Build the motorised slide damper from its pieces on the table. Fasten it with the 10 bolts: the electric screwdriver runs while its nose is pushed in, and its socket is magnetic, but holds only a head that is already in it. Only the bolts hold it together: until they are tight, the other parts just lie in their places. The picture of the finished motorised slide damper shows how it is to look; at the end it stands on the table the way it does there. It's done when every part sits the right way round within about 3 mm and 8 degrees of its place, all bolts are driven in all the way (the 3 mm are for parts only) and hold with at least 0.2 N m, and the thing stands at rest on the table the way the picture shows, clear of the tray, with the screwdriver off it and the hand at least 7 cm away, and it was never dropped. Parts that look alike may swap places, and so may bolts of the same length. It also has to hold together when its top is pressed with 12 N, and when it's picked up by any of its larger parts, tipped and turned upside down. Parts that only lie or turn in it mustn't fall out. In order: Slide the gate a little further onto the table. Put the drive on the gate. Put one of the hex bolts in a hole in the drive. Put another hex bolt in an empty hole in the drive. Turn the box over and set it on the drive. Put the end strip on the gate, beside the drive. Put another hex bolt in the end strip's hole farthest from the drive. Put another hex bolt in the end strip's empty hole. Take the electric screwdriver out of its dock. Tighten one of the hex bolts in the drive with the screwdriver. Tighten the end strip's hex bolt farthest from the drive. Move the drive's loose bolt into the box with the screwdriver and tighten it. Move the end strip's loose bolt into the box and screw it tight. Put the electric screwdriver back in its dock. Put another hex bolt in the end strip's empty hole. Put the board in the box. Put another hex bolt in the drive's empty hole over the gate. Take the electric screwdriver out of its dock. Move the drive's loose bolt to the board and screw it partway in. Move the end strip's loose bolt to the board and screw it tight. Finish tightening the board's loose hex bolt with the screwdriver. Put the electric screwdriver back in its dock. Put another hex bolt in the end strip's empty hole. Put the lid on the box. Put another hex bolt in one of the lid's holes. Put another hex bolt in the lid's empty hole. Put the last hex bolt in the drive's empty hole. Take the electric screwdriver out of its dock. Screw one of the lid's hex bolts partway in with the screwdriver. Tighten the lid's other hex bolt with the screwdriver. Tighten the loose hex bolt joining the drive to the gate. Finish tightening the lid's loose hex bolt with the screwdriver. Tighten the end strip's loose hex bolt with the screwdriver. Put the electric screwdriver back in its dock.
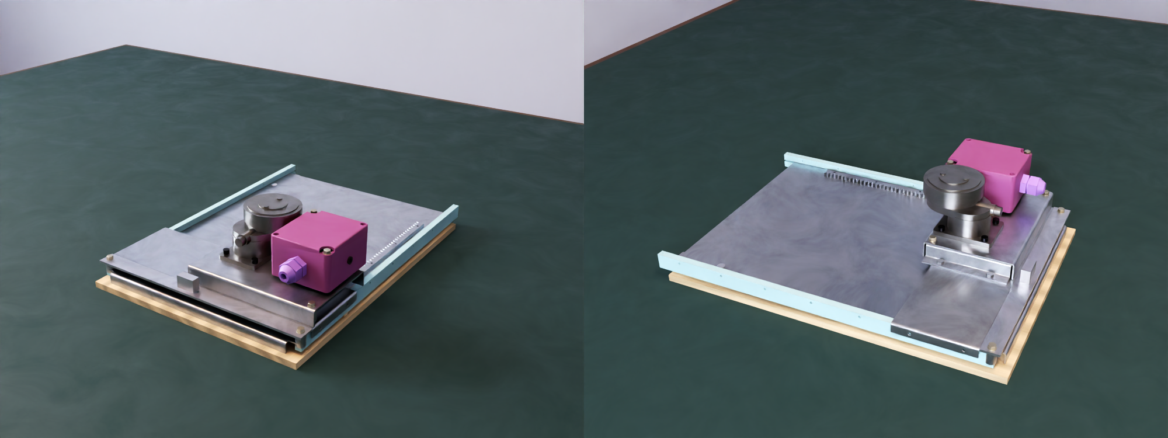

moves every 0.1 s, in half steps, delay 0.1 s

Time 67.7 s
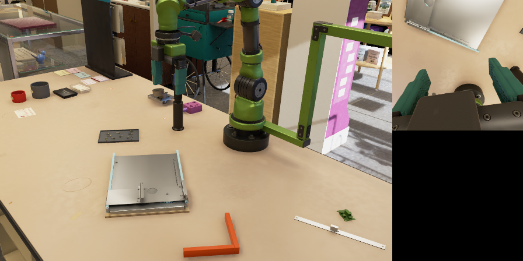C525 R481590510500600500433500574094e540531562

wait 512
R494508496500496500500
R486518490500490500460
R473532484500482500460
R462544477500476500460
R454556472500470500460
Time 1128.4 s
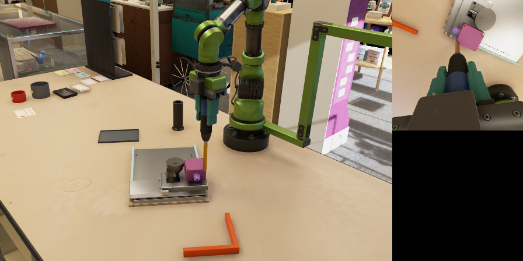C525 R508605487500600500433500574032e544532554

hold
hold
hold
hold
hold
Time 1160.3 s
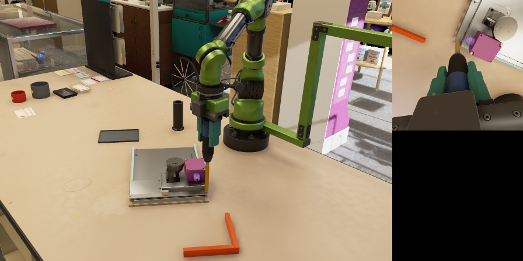C525 R510616477500600500433500574032e544535543

R500506500
hold
R500508500
R500510500
R500510500
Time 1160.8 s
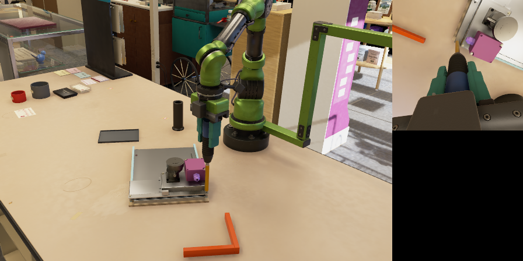C525 R510616477500600501433500574031e544535542

hold
hold
R500506500
R500508500
hold
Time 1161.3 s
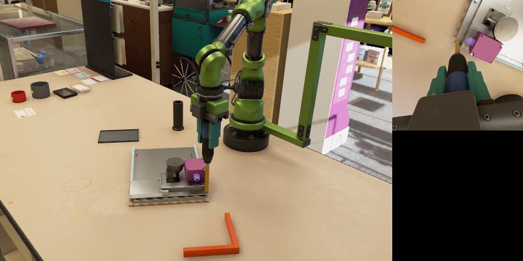C525 R510617477500600501433500574032e544535542

hold
hold
hold
hold
hold
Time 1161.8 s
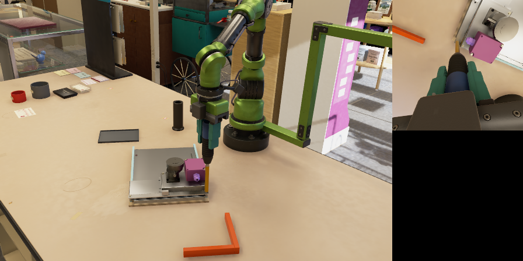C525 R510617477500600501433500574032e544535542

R500506500
hold
hold
R500508500
hold
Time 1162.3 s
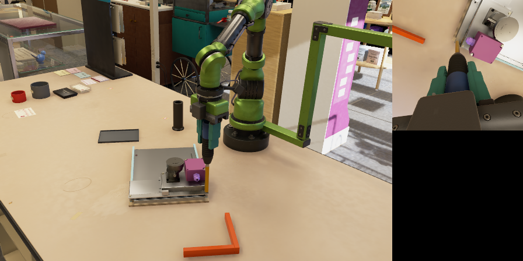C525 R510617477500600501433500574032e544535542

hold
hold
hold
hold
hold
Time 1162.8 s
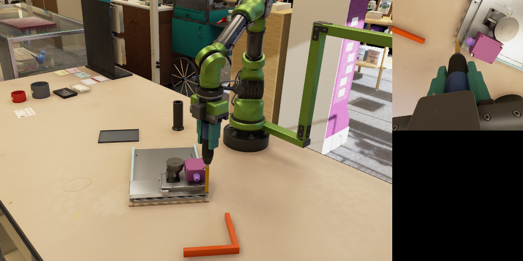C525 R510617477500600501433500574032e544535542

hold
R500508500
hold
hold
hold
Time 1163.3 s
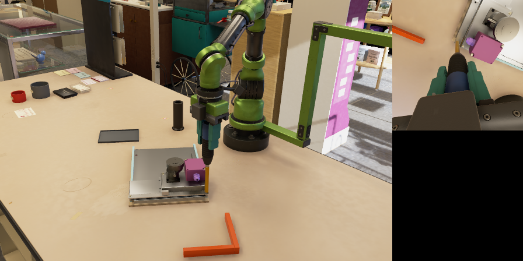C525 R510618477500600501433500574032e544535542

R501506502
hold
hold
hold
hold
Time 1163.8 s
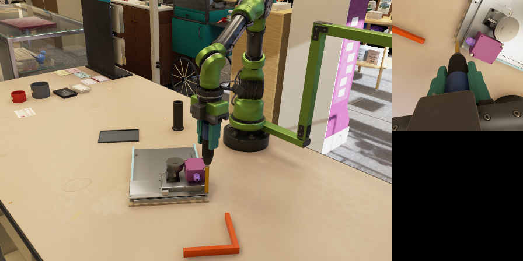C525 R510618477500600500433500574032e544535542

R500508500
hold
hold
hold
hold
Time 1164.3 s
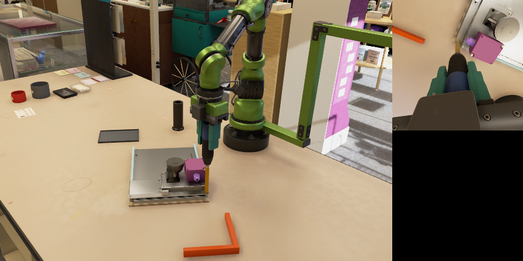C525 R510618477500600500433500574032e544535542

hold
R500508500
hold
R500508500
hold
R500508500
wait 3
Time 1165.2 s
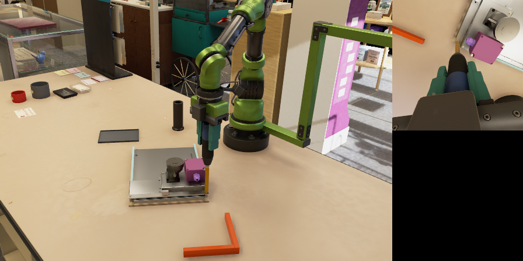C525 R510618477500600501433500574032e544535542

hold
hold
hold
hold
hold
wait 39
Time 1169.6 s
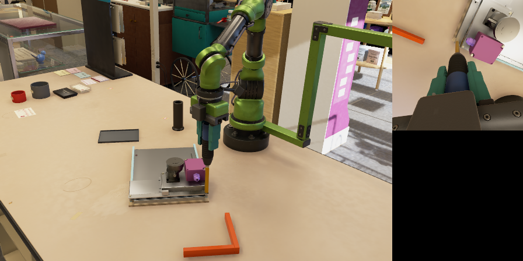C525 R510618477500600501433500574032e544535542

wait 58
R500502500
R500492500
R497484497500496500500
R489480493500492500500
R480478486498488501500
R476486481498482501500
